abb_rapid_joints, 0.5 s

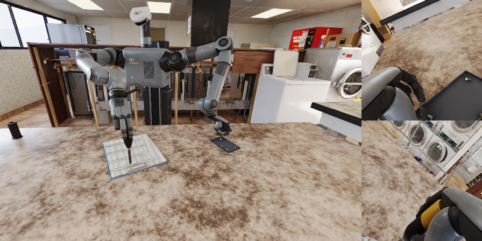R joints 91 17 -83 53 -98 45 -154, 639 183 948, 2 4 -100, 83 56 4, 27, tips 17 27 123, 26 70 125, 6 70 124, -14 42 56. L joints 31 113 -85 121 -132 64 -8, 221 551 783, 21 14 -97, 55 -84 0, 1, tips 17 -34 108, 25 -59 109, 6 -44 75, -13 -40 67. Torso joints 640. Base. Camera 1150 526 1245, -90 -23 -38, -26 97 2
T_ROB_R: MoveAbsJ [90.6,16.5,-83.5,52.6,-98.5,44.9,-153.7], vmax, fine, tool0;
T_ROB_R: g_MoveTo 26.7;
T_ROB_R: Set_thumb [16.9,26.7,123.1];
T_ROB_R: Set_index [25.6,70.3,124.7];
T_ROB_R: Set_middle [5.6,69.6,123.9];
T_ROB_R: Set_ring [-13.5,42.4,56.4];
T_ROB_L: MoveAbsJ [30.9,112.9,-85.2,120.8,-131.6,63.7,-7.8], vmax, fine, tool0;
T_ROB_L: g_MoveTo 1.1;
T_ROB_L: Set_thumb [17.3,-33.8,107.6];
T_ROB_L: Set_index [25.0,-59.1,109.2];
T_ROB_L: Set_middle [5.6,-43.5,74.6];
T_ROB_L: Set_ring [-13.1,-40.4,66.5];
Set_torso [639.8];
Set_base [0.0,0.0,0.0];

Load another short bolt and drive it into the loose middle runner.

T_ROB_R: MoveAbsJ [90.7,16.7,-83.4,52.9,-98.5,45.0,-153.6], vmax, fine, tool0;
T_ROB_R: g_MoveTo 11.3;
T_ROB_R: Set_thumb [21.2,59.8,110.0];
T_ROB_R: Set_index [25.7,53.3,120.5];
T_ROB_R: Set_middle [4.6,53.6,116.9];
T_ROB_R: Set_ring [-13.4,42.5,56.3];
T_ROB_L: MoveAbsJ [30.8,113.0,-85.2,120.8,-131.6,63.7,-7.7], vmax, fine, tool0;
T_ROB_L: g_MoveTo 1.3;
T_ROB_L: Set_index [25.6,-59.5,109.4];
T_ROB_L: Set_ring [-13.2,-40.4,66.5];
